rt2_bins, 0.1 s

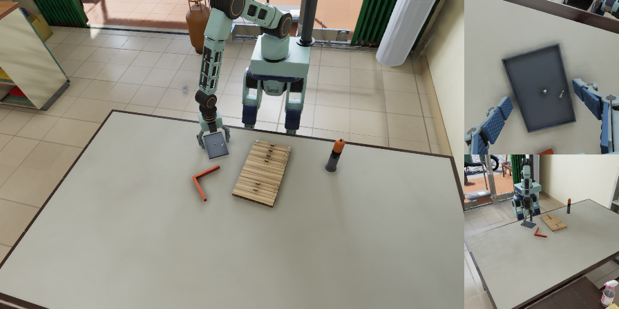R 428 -219 22, -1 0 -100, -48 88 1, 110. Base. Camera 1201 130 1025, -57 -20 -80, -23 97 -8

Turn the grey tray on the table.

0 128 128 127 128 127 128 107 128 128 128
